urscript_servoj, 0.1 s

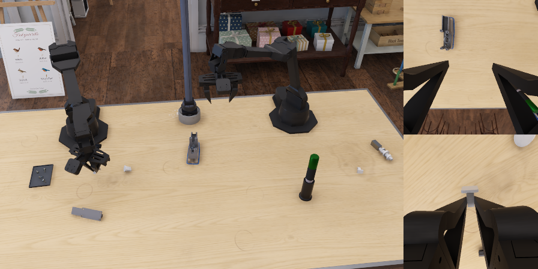R joints 14 2 123 3 60 42, 347 -389 50, -9 2 -100, 48 88 -3, 9. L joints 60 19 52 0 111 58, 276 97 288, -1 3 -100, 3 100 3, 66. Camera 1480 -94 1152, -76 8 -64, 10 99 0
servoj([0.2493, 0.0376, 2.1453, 0.0461, 1.0467, 0.7266]) # right
rq_move(221) # right
servoj([1.0476, 0.3330, 0.8997, -0.0018, 1.9404, 1.0209]) # left
rq_move(0) # left

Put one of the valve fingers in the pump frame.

servoj([0.3359, 0.0324, 2.1244, -0.0201, 1.0815, 0.6322]) # right
rq_move(255) # right
